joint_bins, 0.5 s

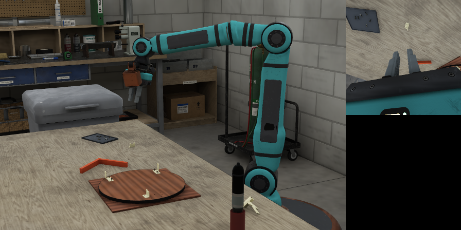R joints 37 -10 109 9 70 -82, 509 -303 213, 25 -1 -97, -66 73 -18, 19. Camera 1220 1724 644, -39 -89 -23, -91 41 -2

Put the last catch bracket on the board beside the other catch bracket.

136 136 159 154 92 171 27
